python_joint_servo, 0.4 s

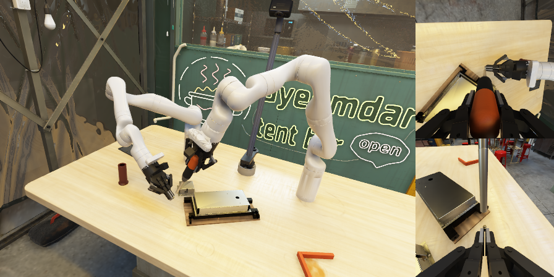R joints 122 -74 112 116 26 26 72, 495 -195 849, 13 78 -61, 99 -17 0, 2. L joints 29 36 -4 66 -21 70 -16, 512 -82 1042, -7 -40 -91, -15 -90 41, 35. Camera 1173 251 1484, -83 -36 -42, -43 90 8
right.servo_j([2.124, -1.288, 1.950, 2.023, 0.459, 0.447, 1.257])
right.gripper.move(0.002)
left.servo_j([0.510, 0.627, -0.064, 1.147, -0.372, 1.224, -0.288])
left.gripper.move(0.035)

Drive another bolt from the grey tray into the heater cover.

right.gripper.move(0.000)
left.servo_j([0.519, 0.642, -0.067, 1.158, -0.374, 1.196, -0.287])
left.gripper.move(0.025)
